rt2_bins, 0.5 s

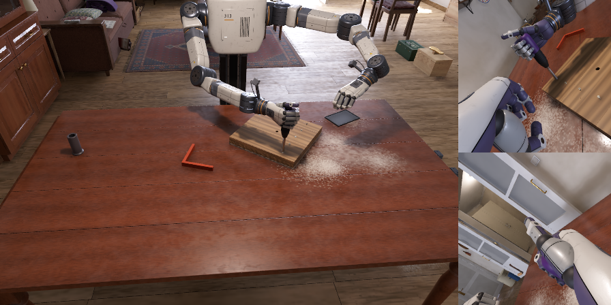R 709 195 234, 1 100 4, 100 0 -1, 0, tips 67 94 79, 22 47 82, 5 45 81, -11 41 79, -29 52 81. L 636 373 182, 11 -24 -96, -46 85 -26, 6, tips 17 -32 107, 18 -62 107, 7 -44 75, -10 -40 66, -21 -39 60. Base. Camera 1732 -163 856, -78 6 -62, 8 100 0

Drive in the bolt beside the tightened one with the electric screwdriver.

0 128 128 128 128 128 128 255 128 128 128 128 128 128 128 128 128 128 128 128 128 128 128 128 128 128 128 128 128 240 128 128 128 128 128 128 128 128 128 128 128 128 128 128 128 128 128 128
